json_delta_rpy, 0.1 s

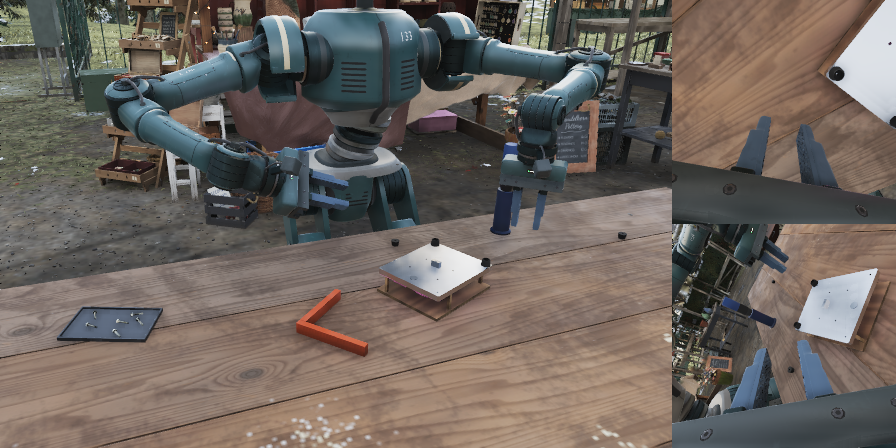R 395 -192 199, 1 94 -34, 71 -25 -66, 29. L 479 155 131, 0 0 -100, -70 -71 0, 29. Base. Camera 1269 -522 557, -86 31 -41, 34 94 0

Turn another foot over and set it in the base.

{"right": {"position": {"x": -5.6, "y": 7.6, "z": -4.2}, "rotation": {"roll": -2.4, "pitch": 0.0, "yaw": 0.0}}}
